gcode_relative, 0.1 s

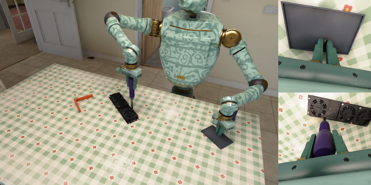R 477 -219 206, 1 0 -100, -22 -98 0, 37. L 441 308 15, -1 0 -100, -66 -75 1, 9. Base. Camera 1306 205 821, -74 -34 -58, -42 91 1

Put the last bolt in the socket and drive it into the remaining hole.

T1 G91 G1 X0.0 Y0.0 Z0.0 A0.0 B0.0 C0.0 S27.3
T2 G91 G1 X-0.4 Y0.2 Z-0.2 A0.0 B0.0 C0.0 S6.2
